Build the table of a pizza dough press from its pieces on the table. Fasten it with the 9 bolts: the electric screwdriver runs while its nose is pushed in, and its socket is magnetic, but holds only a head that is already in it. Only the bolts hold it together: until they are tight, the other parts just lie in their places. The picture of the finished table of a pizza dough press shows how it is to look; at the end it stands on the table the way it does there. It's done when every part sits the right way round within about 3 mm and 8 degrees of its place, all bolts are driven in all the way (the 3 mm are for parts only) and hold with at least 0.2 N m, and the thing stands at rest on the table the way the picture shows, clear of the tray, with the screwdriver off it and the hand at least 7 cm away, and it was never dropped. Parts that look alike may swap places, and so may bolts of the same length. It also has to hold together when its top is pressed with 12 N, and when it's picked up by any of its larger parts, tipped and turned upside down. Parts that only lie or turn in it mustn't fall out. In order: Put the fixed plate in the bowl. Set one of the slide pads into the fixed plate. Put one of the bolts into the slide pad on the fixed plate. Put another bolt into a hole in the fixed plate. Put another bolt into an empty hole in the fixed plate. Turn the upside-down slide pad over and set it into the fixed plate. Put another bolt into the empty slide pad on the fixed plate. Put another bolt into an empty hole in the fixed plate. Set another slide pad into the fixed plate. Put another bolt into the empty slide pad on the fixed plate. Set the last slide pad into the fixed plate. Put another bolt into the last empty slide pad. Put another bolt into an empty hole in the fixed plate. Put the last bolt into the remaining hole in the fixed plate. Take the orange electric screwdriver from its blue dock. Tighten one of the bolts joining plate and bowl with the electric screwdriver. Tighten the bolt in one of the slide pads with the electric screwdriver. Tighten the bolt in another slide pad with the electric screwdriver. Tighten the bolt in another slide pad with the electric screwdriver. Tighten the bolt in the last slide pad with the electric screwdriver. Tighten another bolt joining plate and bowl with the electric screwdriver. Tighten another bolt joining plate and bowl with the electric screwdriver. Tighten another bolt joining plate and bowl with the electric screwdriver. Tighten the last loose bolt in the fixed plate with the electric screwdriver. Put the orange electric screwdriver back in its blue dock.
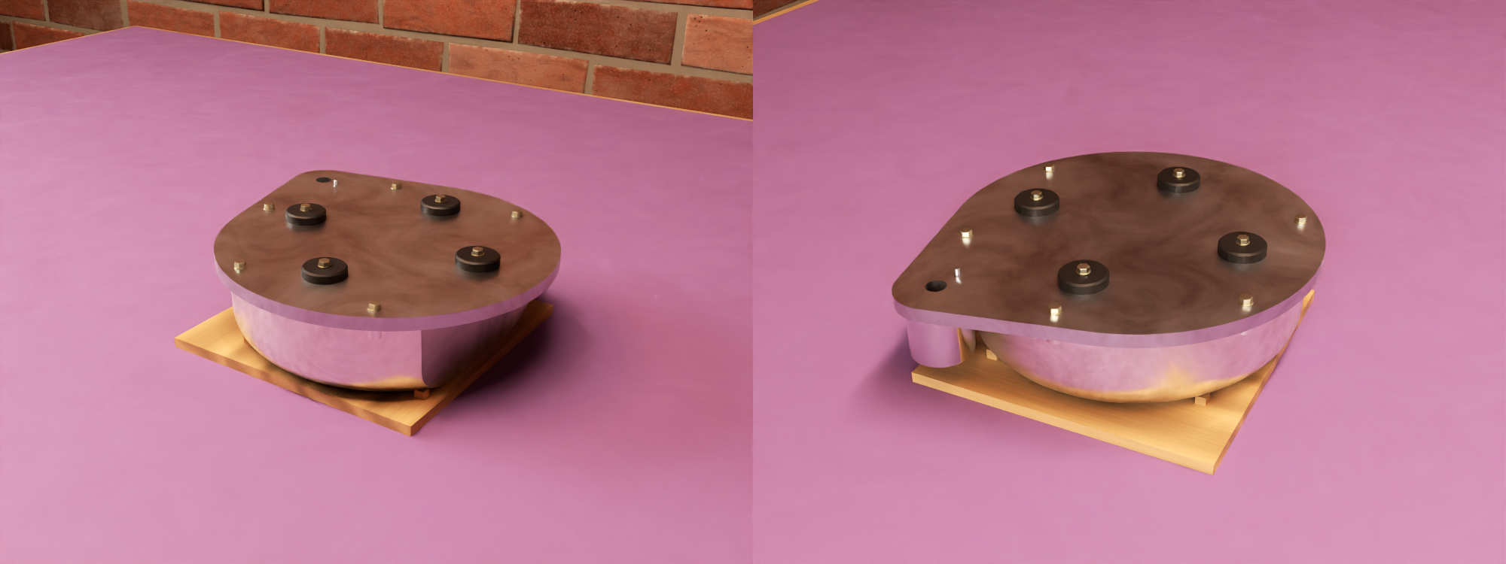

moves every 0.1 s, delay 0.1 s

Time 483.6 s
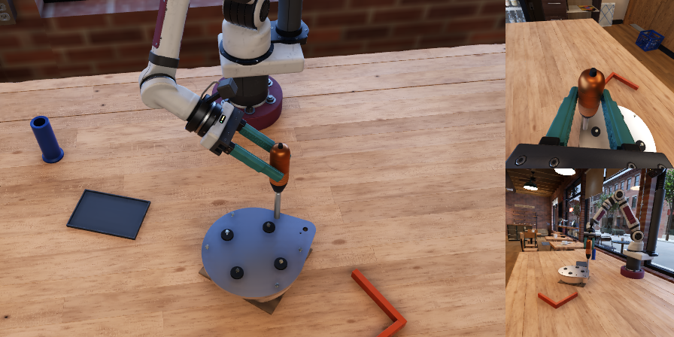C551 R514691404583549473469500405035

hold
hold
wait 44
R500502500
R501499500
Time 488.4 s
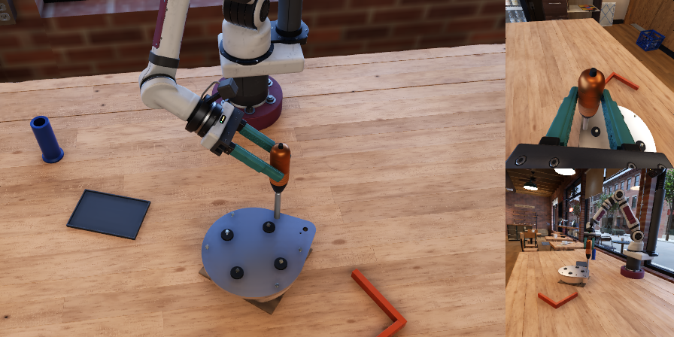C551 R514691404583549473469499405035

R500493500
R500488499
R498484495
R497484492
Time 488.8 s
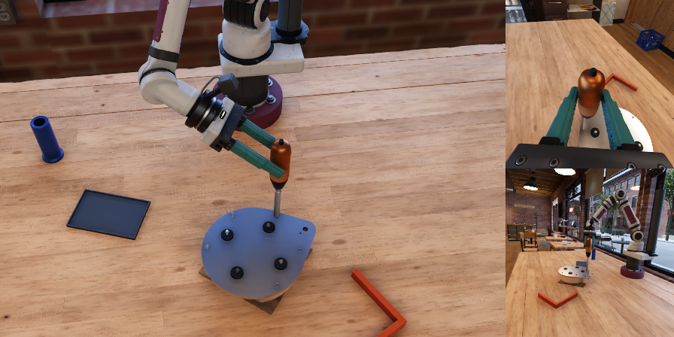C551 R514688404582550473469499405035

R496489491
R497494493
R498498496
R499499498
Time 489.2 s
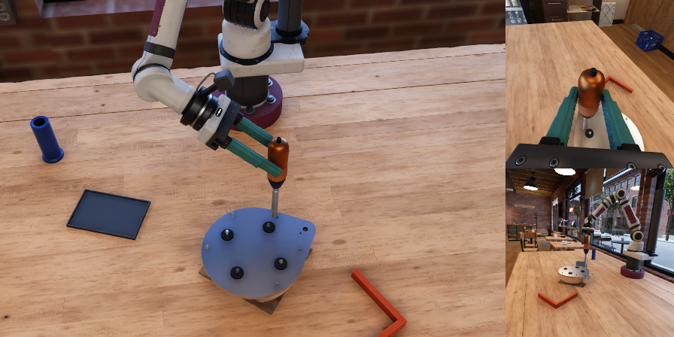C551 R512684401582550473470499405035

hold
hold
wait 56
R498501498
R495503494
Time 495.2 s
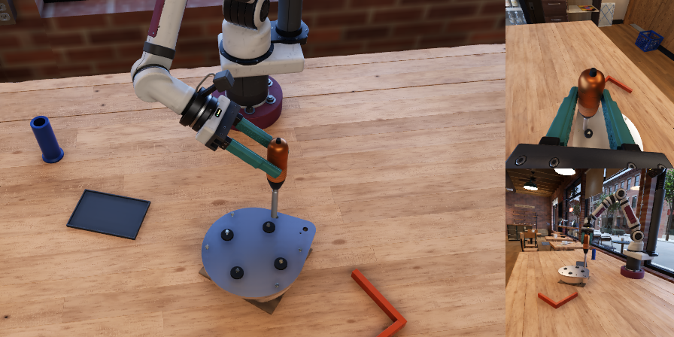C551 R512684400582550473470499405035

R493504492
R494503493
R496502496
R499502499
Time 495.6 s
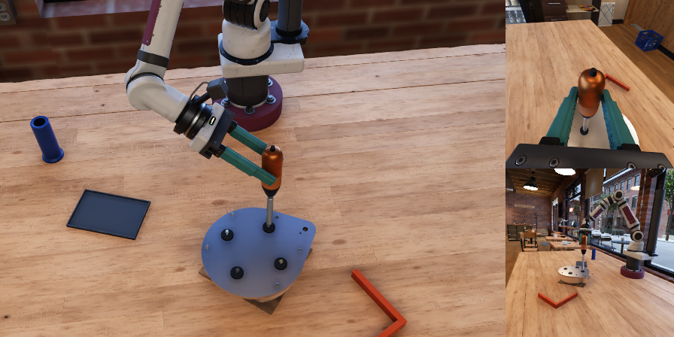C551 R510686397583550473470499405035

hold
R500501500
R500501500
R501501500
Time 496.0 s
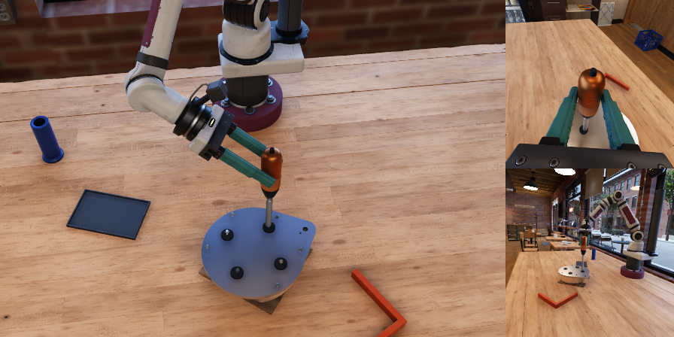C551 R510687397582550473470499405035

R501501500
R500501500
R499501501
R500502502
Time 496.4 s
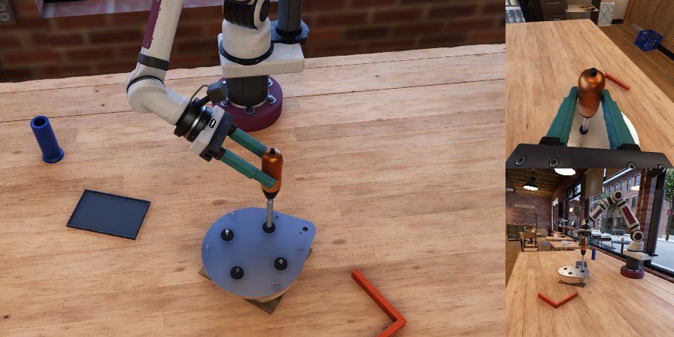C551 R510687397583549473470499405035

R501503503
R502504503
R502503503
hold
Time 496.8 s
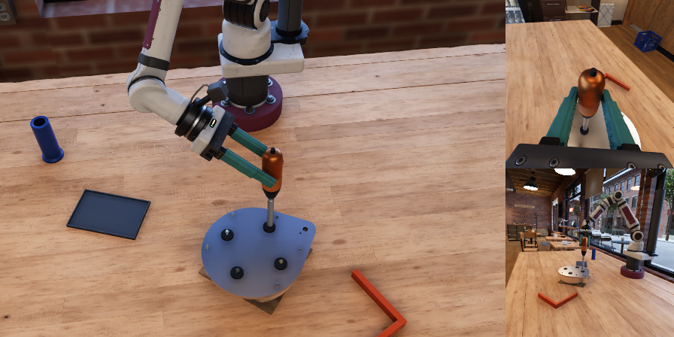C551 R510688398583549473469499405035

R501502501
hold
hold
R500501499
hold
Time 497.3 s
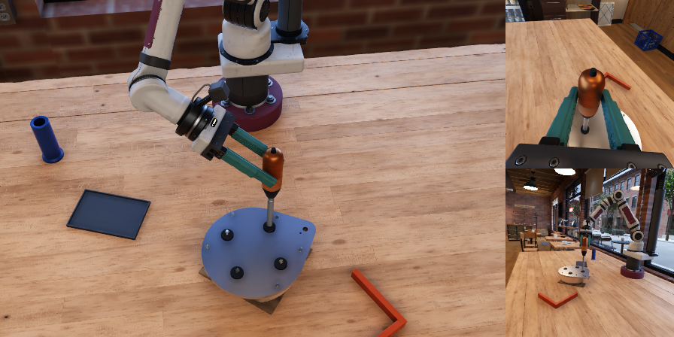C551 R510688398582550473469499405035

hold
R501502500
hold
hold
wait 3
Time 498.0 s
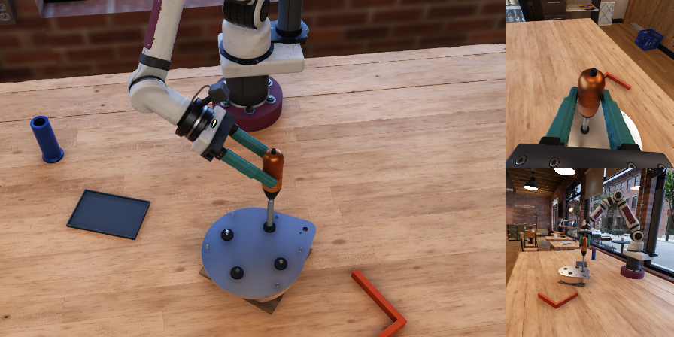C551 R510688398582550473469499405035

hold
hold
hold
R500503500
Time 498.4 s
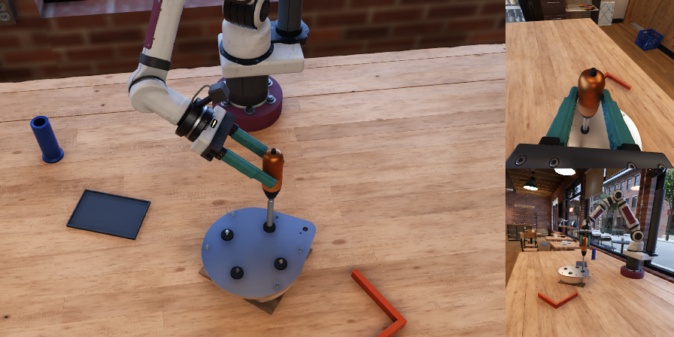C551 R510688398582550473469499405035

R500504500
hold
R501503500
hold
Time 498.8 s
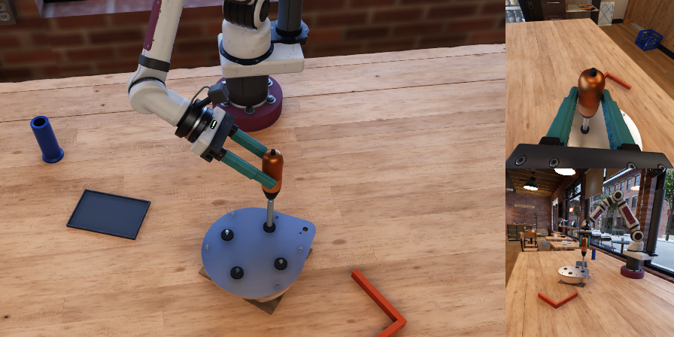C551 R510689398583550473469499405035

R501503500
hold
R501504500
hold
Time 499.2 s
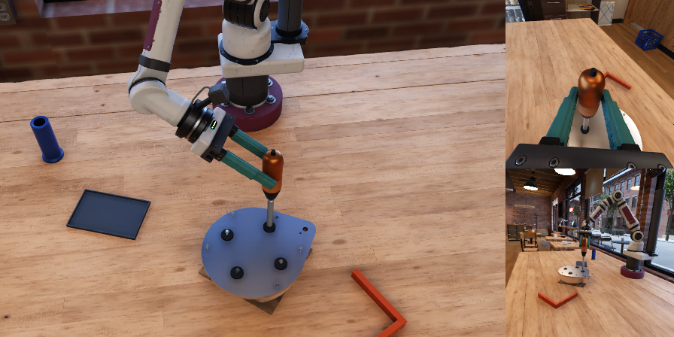C551 R510689398582550473469499405035

hold
hold
hold
hold
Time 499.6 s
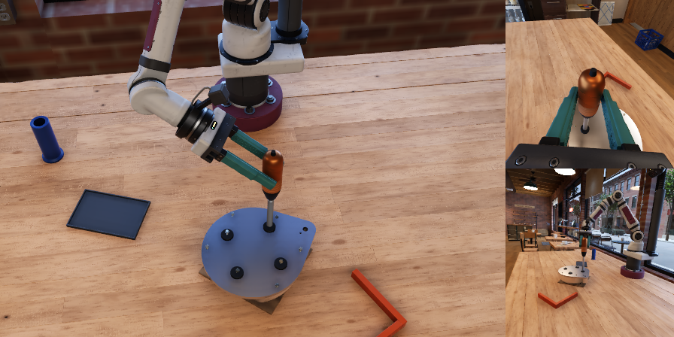C551 R510689398582550473469499405035

hold
hold
R501503500
hold
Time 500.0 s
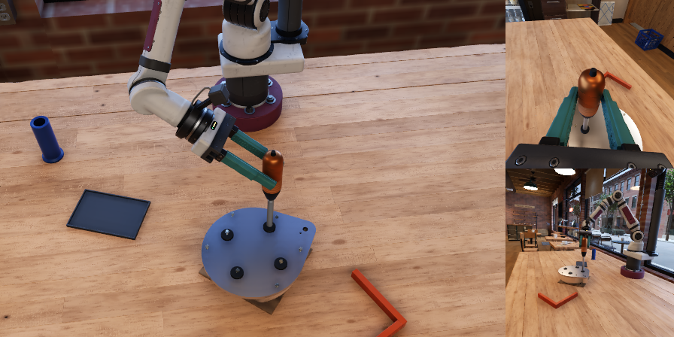C551 R510689398582550473469499405035

hold
R501503500
hold
hold
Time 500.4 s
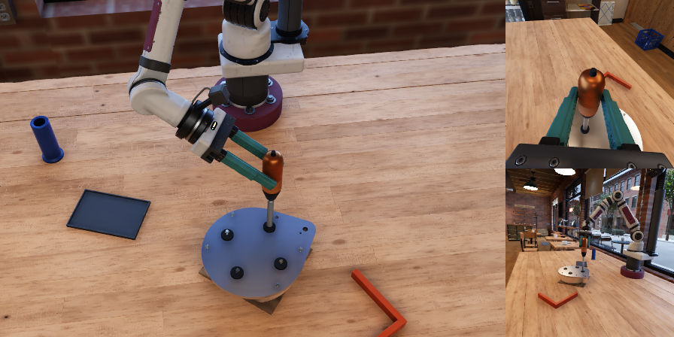C551 R510689398582550473469499405035

R501503500
hold
hold
R501503500
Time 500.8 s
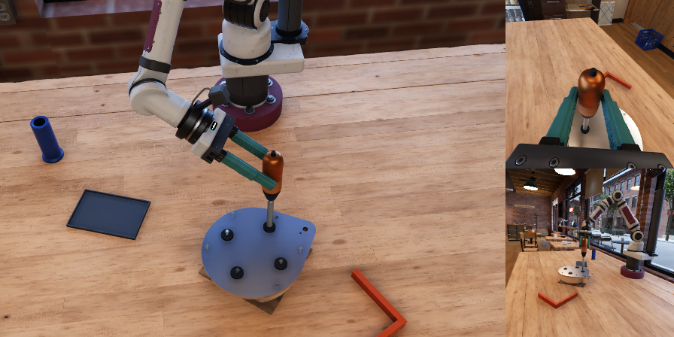C551 R510689398582550473469499405035

hold
R501504500
hold
R501503500
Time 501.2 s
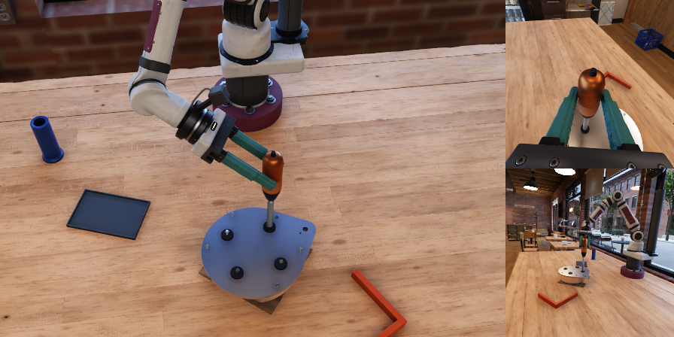C551 R510689398582550473469499405035

hold
hold
R501503500
hold
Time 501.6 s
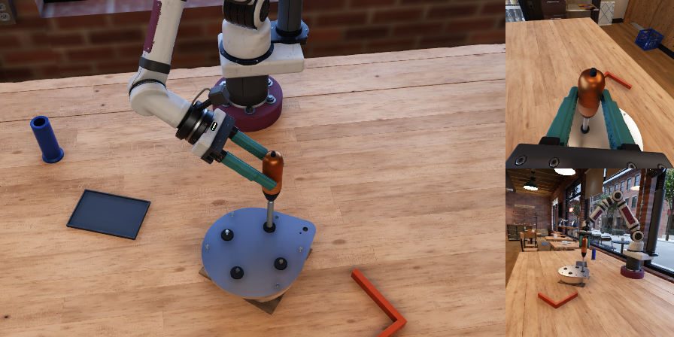C551 R510690398582550473469499405035

hold
R501503500
hold
hold
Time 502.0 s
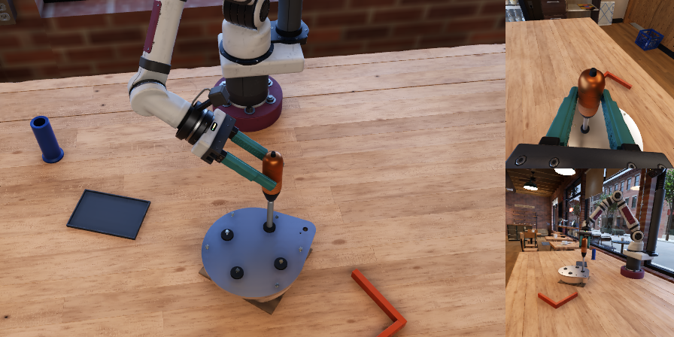C551 R510690398582550473469499405035

R501503500
hold
hold
R501503500
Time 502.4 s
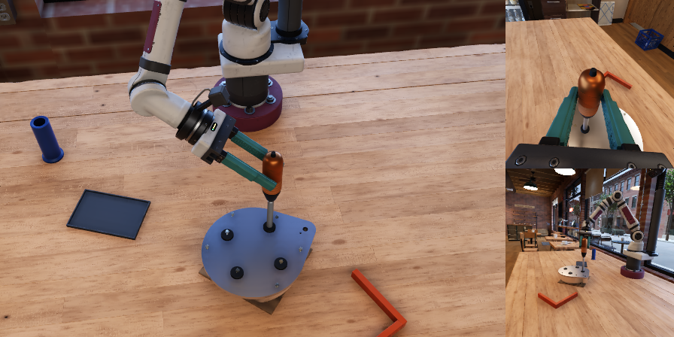C551 R510690398582550473469499405035

hold
hold
R501503500
hold
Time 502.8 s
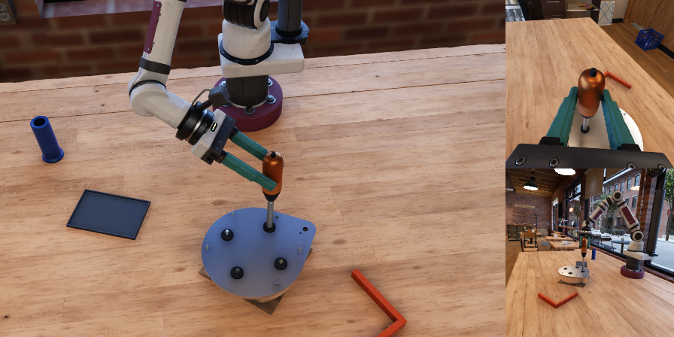C551 R510690398582550473469499405035

hold
hold
R501503500
hold
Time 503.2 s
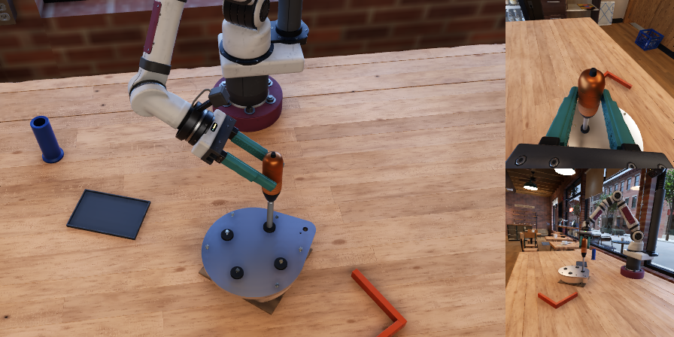C551 R510690398582550473469499405035

hold
hold
hold
hold
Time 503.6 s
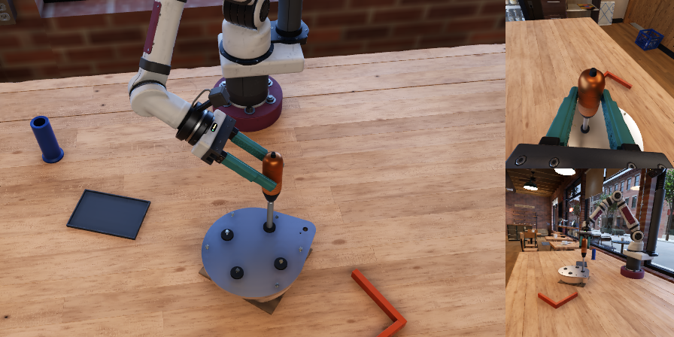C551 R510690398583550474470499405035

hold
hold
hold
hold
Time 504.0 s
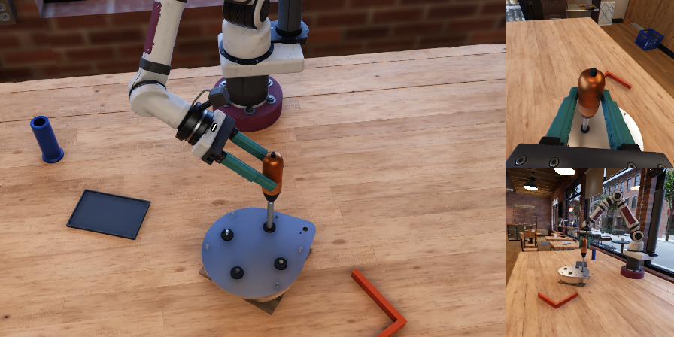C551 R510690398582550473470499405035

hold
hold
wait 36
R501500500
R501496500
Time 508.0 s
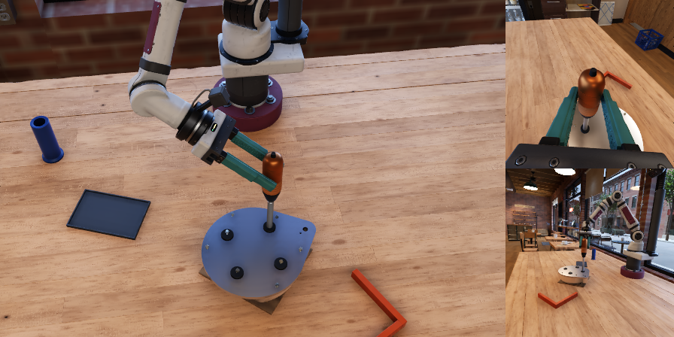C551 R510690398582550473469499405035

R502491497
R503487492
R506485483
R510490474
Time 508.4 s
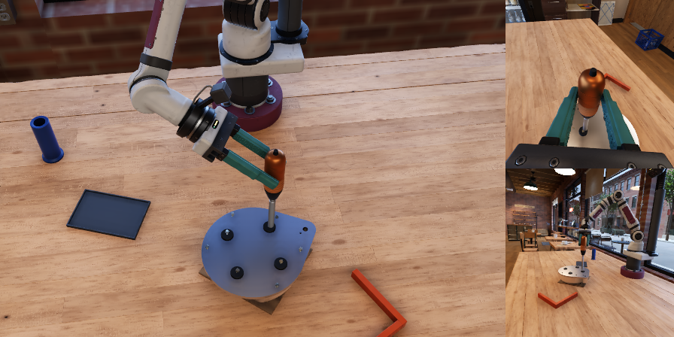C551 R512685395582550474470499405035

R512494470
R511496469
R509498474
R507499482
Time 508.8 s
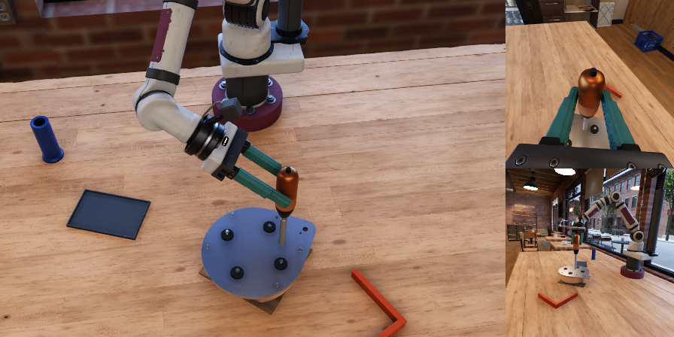C551 R517684383583550474470500404035

R503499491
R501499497
hold
hold
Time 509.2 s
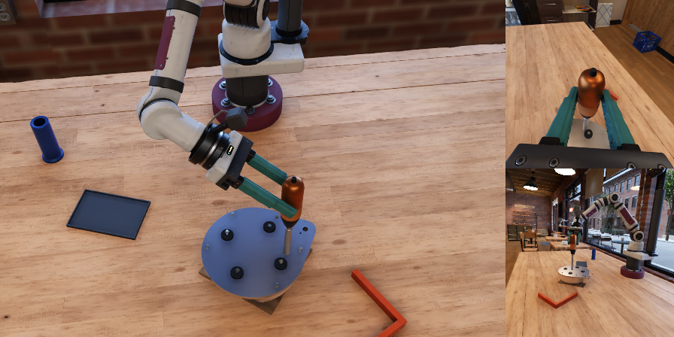C551 R518684380582550473470499405035

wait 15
R499500500
R497502497
R495505494
R495505493
R496503495
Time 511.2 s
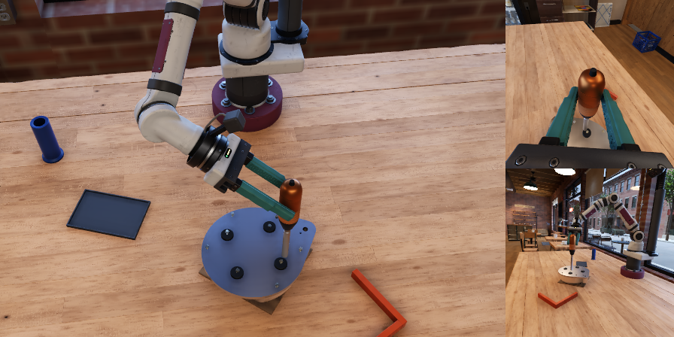C551 R516686379583550474470499405035

R497501497
R499501499
R500501500
R500501501
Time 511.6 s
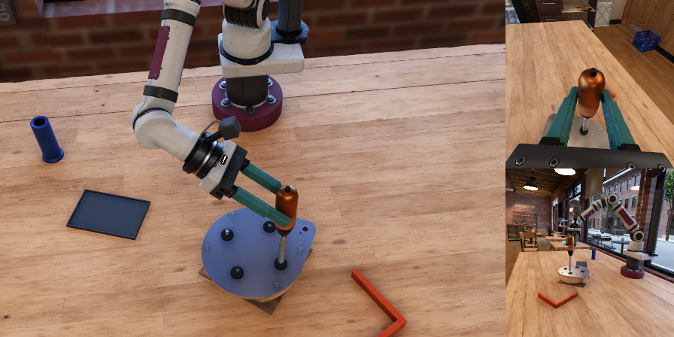C551 R515686378582550473470499405035

R500501501
R500501500
R501501500
R500501500
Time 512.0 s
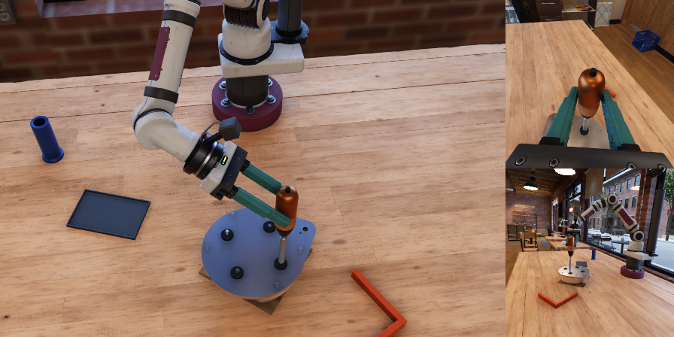C551 R515687378583550473470499405035

R500501501
R500502501
R500503502
R499504502
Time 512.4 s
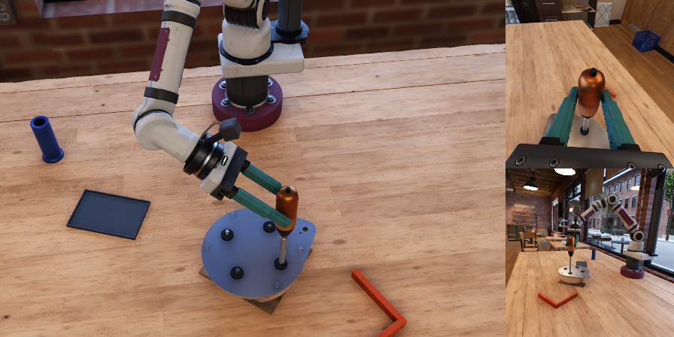C551 R515687378583550473470499405035

R499503502
hold
hold
hold
